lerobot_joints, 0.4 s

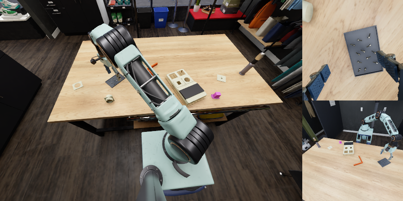R joints -40 58 -12 57 11 66 74, 571 363 848, -1 -1 -100, 71 70 -1, 109. Torso joints 308. Base. Camera -13 129 1427, 50 -5 -87, -9 -100 0
{"j1.pos": -39.8, "j2.pos": 58.4, "j3.pos": -12.5, "j4.pos": 57.1, "j5.pos": 11.5, "j6.pos": 66.0, "j7.pos": 73.7, "grip.pos": 79, "t1.pos": 307.8, "forward.pos": 0.0, "left.pos": 0.0, "turn_left.pos": 0.0}

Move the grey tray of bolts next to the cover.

{"j1.pos": -38.0, "j2.pos": 67.2, "j3.pos": -12.2, "j4.pos": 41.2, "j5.pos": 11.7, "j6.pos": 72.3, "j7.pos": 74.9, "grip.pos": 79, "t1.pos": 307.9, "forward.pos": 0.0, "left.pos": 0.0, "turn_left.pos": 0.0}
